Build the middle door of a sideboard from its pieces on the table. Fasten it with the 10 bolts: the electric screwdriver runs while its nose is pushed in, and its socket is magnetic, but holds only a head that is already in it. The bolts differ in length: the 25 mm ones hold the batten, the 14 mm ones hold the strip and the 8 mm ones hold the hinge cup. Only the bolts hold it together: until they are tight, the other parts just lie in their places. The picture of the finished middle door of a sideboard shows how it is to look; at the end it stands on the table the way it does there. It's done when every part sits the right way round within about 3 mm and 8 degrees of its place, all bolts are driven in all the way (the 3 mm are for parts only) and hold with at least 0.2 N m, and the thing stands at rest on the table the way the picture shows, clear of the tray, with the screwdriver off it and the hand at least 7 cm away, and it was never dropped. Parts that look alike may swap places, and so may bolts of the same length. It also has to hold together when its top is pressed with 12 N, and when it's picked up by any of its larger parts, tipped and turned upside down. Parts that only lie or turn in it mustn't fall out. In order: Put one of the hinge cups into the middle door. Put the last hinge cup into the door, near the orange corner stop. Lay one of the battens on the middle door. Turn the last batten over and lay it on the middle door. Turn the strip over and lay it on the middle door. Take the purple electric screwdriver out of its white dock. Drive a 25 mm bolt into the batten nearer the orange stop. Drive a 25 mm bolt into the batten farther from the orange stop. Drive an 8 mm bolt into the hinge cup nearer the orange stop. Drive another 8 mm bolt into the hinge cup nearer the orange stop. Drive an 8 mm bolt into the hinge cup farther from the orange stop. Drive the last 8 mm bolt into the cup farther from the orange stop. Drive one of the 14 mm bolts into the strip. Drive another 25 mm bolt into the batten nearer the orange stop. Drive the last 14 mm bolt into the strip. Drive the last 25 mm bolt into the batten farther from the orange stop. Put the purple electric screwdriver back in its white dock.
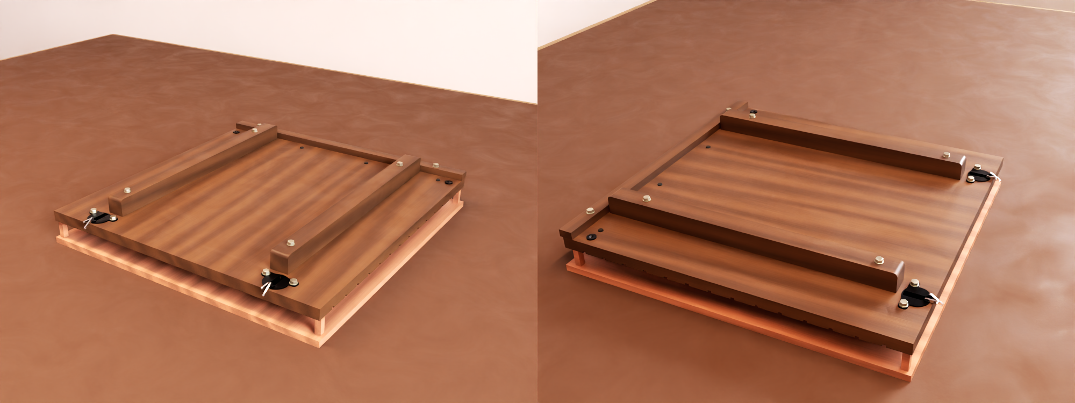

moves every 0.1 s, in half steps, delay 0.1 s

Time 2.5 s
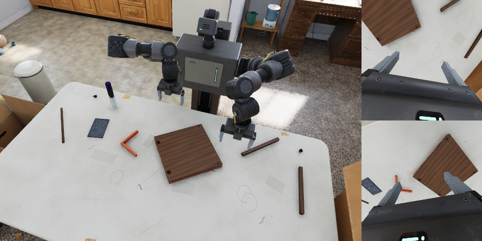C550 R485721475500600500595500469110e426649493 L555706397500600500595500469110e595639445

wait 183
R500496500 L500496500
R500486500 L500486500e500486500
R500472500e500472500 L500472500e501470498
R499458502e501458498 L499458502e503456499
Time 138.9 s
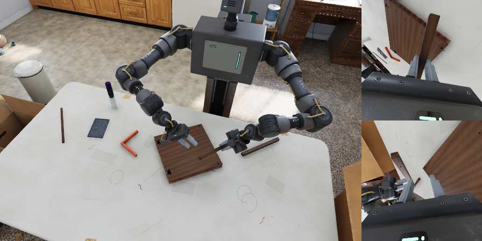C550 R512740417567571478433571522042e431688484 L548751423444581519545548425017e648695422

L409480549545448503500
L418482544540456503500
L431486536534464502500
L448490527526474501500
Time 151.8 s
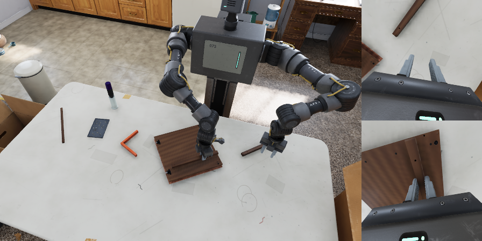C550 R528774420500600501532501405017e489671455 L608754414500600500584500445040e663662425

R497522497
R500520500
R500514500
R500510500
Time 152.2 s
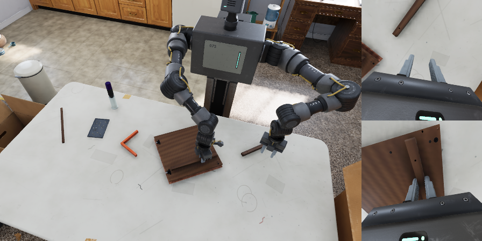C550 R527778420500600501532501405017e490674455 L608754414500600500584500446040e663662425

R500508500
R500508500
R500508500
hold
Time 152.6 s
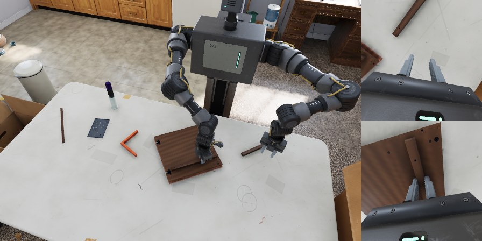C550 R527779419500600500532501405017e490676455 L608754414500600500584500446040e663662425

R499508502
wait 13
R499506502
R499504502
R500502500
R500500500501500498515
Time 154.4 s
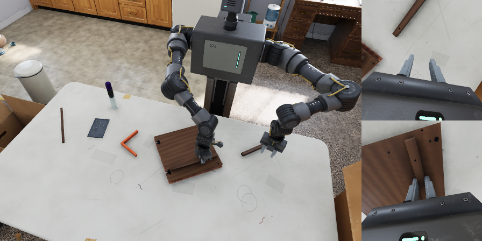C550 R527779419500600500532500405017e490676455 L608754414500600500584500446040e663662425

R500500500501500498513
hold
hold
hold
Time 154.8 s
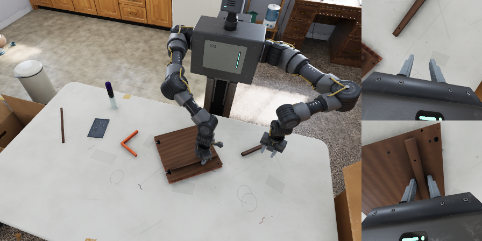C550 R527779419500600501532501405030e490676455 L608754414500600500584500446040e663662425

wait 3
R500494500
R500482500
R504466502
R509452504
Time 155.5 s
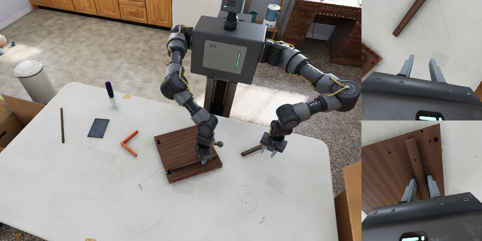C550 R527778419501600501532501405030e490675455 L608754414500600500584500446040e663662425

R511450505
R510458502
R506472501
R502488501
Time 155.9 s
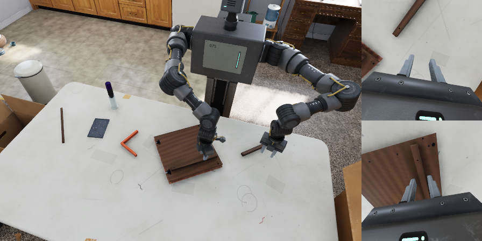C550 R529768420501600501532500405030e489668455 L608754414500600500584500446040e663662425

hold
hold
hold
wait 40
R502500501 L502500501 B500500502
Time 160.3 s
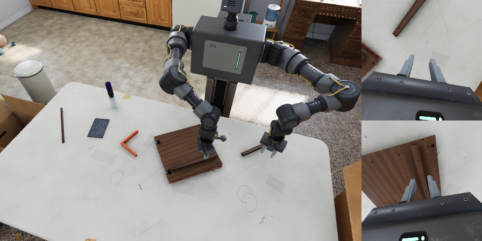C550 R529767420501600501532501405030e489667455 L608754414500600500584500446040e663662425

R507500499 L507500503 B500500508
R515500496500496500500 L517500506500496500500 B500500516
R527498495500494500500 L526500510500494500500 B500500524
R533498495499494502500 L532500512500494500500 B500500531
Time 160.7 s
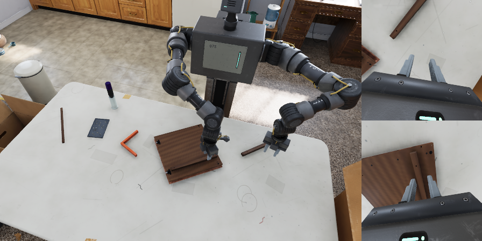C550 R535767419501600501537501407030e492667453 L614754416500600500586500450040e667662428

R533500495499494502500 L534500513500494500500 B500500538
R530500496500492500500 L531498514500492500500 B500500544
R528500497500492500500 L528498515500494500500e524494520 B500500551
R528498497500494500500 L526500516500494500500 B500500557
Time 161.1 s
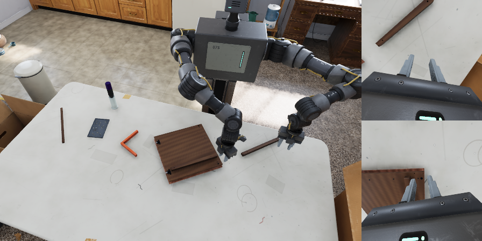C550 R557767416500600501552501414030e510667447 L636754426500600500594500465040e685663444

R529498500500494500500 L523500517500494500500 B500500562
R526498501 L521500516500494500500 B500500566
R523500504498496499500 L519500515500496500500 B500500572
R518500504498496499500 L517500516500496500500 B500500575
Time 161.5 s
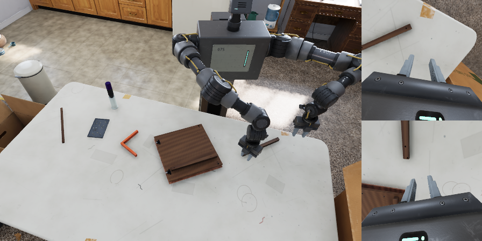C550 R588767417500600501570501428030e535668440 L662754446500600500599500488040e705662473

R517500506500494500500 L512498517500496500500 B500500578
R513500506 L509498513500496500500 B500500580
R511498505500498500500 L507498510 B500500583
R509498504500498500500 L505500509500498500500 B500500584
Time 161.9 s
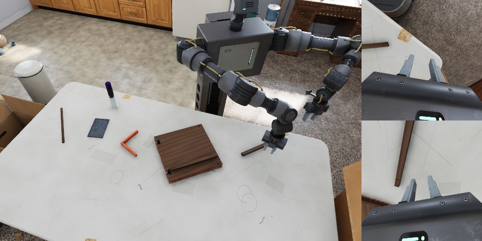C550 R621767428500600501586501449030e563669439 L685754475500600500599500514040e720663512

R507498503 L504500511 B500500585
R503500503 B500500583
B500500583
R496500498 L497498497 B500500581
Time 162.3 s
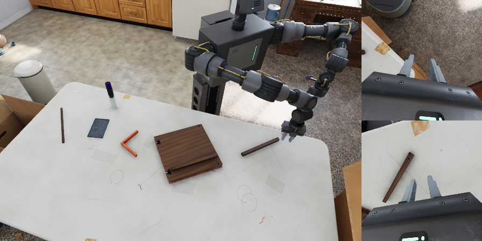C550 R650767447499600501596501474030e592669444 L699754510500600500592500539040e724663554

L496498494 B500500580
R495498496 L497498492 B500500577
R492498494500502500500 L498500490500502500500 B500500573
R490500489500504500500 L498500486 B500500568
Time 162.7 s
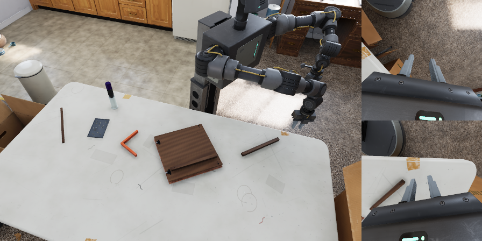C550 R670767470499600501600501497030e615669453 L704754541500600500580500559040e718663591

R490500484 L498500481500504500500 B500500564
R489500482501504498500 L499498478501504498500 B500500559
R489500482501506498500 L502498477501504498500 B500500554
R488500479500506500500 L502500477500506500500 B500500546
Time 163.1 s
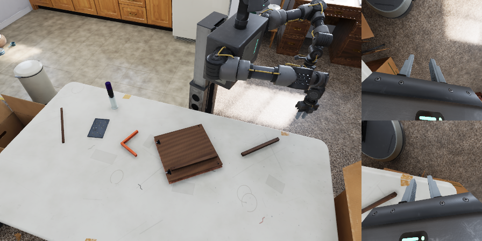C550 R681767487500600501599500513030e632668460 L703754564500600500570500572040e707663617

R488500477500506500500 L502500472500506500500 B500500540
R488500473500506500500 L503500470500506500500 B500500534
R488500473500506500500 L503498469500506500500 B500500526
R487498470500506500500 L504498467500506500500 B500500519
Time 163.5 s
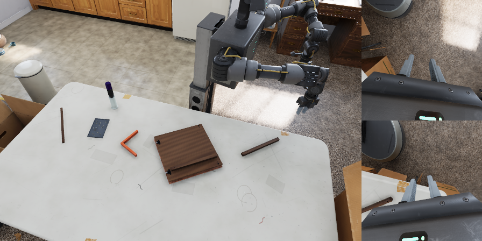C550 R685767496499600501598500520030e641668464 L701754574500600500564500577040e700663629

R487500472500506500500 L505498465500506500500 B500500511
R487500470500506500500 L507500466500506500500 B499500505
R487500472500506500500 L506500468500508500500 B493500501
R488498477500506500500 L503500475 B483500499
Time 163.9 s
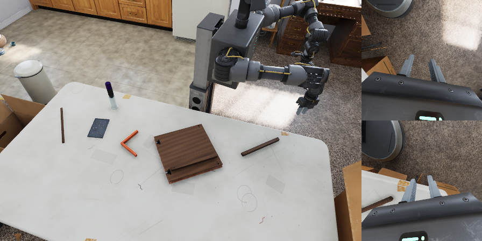C550 R684767494500600500598500519030e643667461 L702754571500600500566500576040e699662628

R490498489 L497498488 B471500499
R490494498 L493494497 B460500500
Le500492496 B450500500
L497496503 B443500500
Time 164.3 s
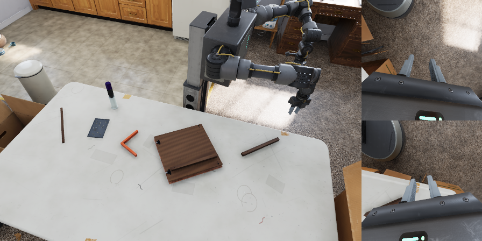C550 R670767498499600501599501517030e632667462 L690754575500600500567500574040e690662629

L499500502500502500500 B438500500
B435500500
B434500499
L497498501 B436500500
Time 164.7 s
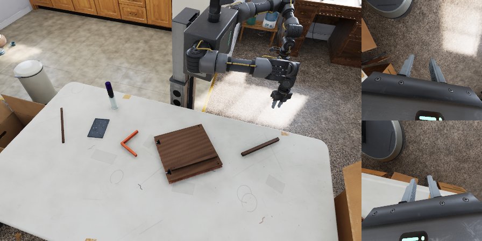C550 R646767510499600500599500517030e608667474 L666754587500600500568500574040e667662641

B440500500
B445500500
B453500500
B464500500
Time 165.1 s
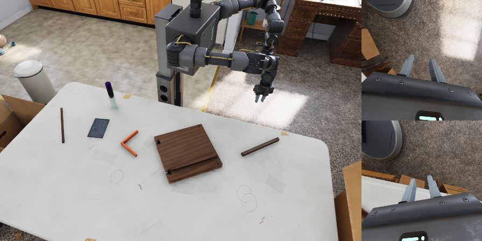C550 R623767522500600500599500516030e585667486 L643754599500600500568500574040e643661653

B475500500
B487500500
B496500498
R503504493500502500500 L506502492 B500500492
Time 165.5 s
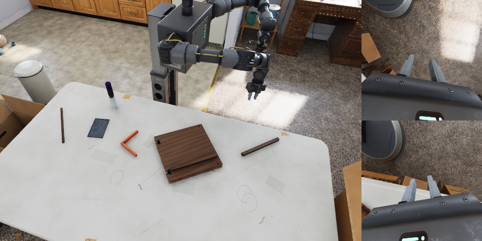C550 R615767526500600500599500517030e575667491 L634754603500600500568500574040e633661658

R496502485500504500500 L504502482500504500500 B501500484
R487500476500506500500 L503500470500506500500 B500500475
R481498469502508501500 L501498463501506498500 B500500467
R482498468502508501500 L500498461501508498500 B500500460
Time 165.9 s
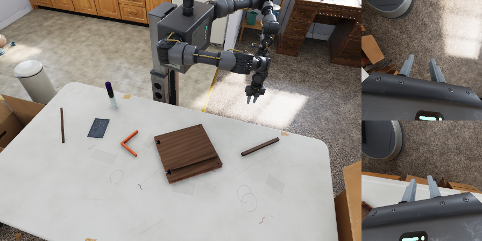C550 R611767516500600500600500508030e570667486 L637754591500600500573500568040e637662649

R483500470500508500500 L500498462500508500500 B500500453
R481500474500506500500 L501500465500506500500 B500500445
R480500476500506500500 L497500468500506500500 B500500440
R480500477500506500500 L494500471500506500500 B500500434
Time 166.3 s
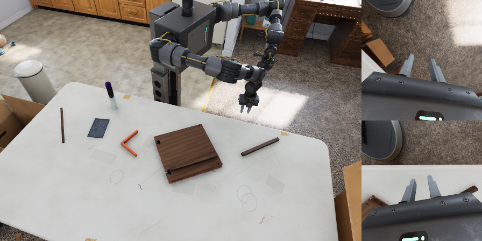C550 R596767495499600501599501488030e552666470 L636754563500600500585500552040e645661622

R481500480500506500500 L491498472500506500500 B500500429
R481500485500506500500 L492498474500506500500 B500500424
R482498487 L492498479 B500500423
R484498491500504500500 L492500483500504500500 B500500419
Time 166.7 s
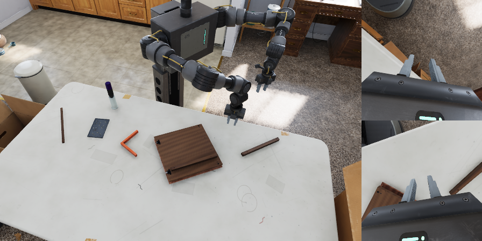C550 R570767472500600501593501462030e524666457 L626754528500600500596500528040e649662584

R488500492 L492500488 B500500418
R491500496500502500500 L495498491500502500500 B500500416
R492500498 L496498494500502500500 B500500416
B500500417
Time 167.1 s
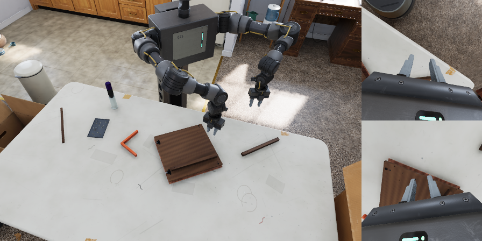C550 R539767457500600501580500439030e490666453 L608754496500600501600500502040e643662544

B500500419
R504498502 L502500505 B500500422
R510500502500498500500 L507500510498498499500 B500500426
R514500502 L512500512498496499500 B500500429
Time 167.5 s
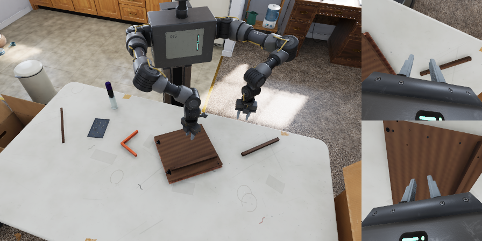C550 R508767450500600501563500422030e459666458 L584754472500600501597500478040e630662509

R516500503500496500500 L515498511500496500500 B500500435
R519498502 L517498510500496500500 B500500440
R522498499500496500500 L521500512500496500500e517494512 B500500447
R525500498499494502500 L524500515500494500500 B500500453
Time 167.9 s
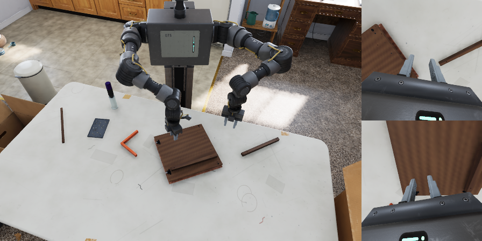C550 R486767450501600501549501413030e439666468 L565754459500600500593500462040e616662486

R528500497499494502500 L526500516500494500500 B500500461
R531500499500494500500 L530502516500494500500 B500500468
R534498498500492500500 L533500515500494500500 B500500476
R535500496500492500500 L533500515500492500500 B500500485
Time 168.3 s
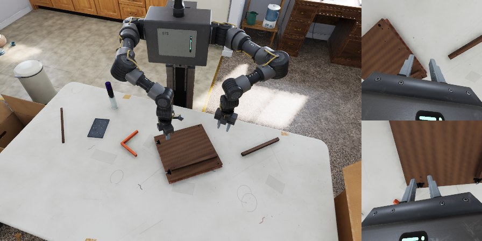C550 R477767452500600501543501410030e431666476 L557754455501600500590500456040e608661475

R536500494500492500500 L535500516500492500500 B500500493
R535498496500492500500 L534500518500492500500
R529498498 L528500515500494500500
R519500498498496499500 L517498510500496500500
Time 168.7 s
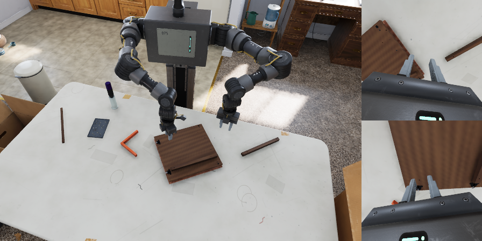C550 R482767451500600501546501411030e436667478 L561754457501600500591500459040e612662476

R507500499 L509498504
hold
R500500500
hold
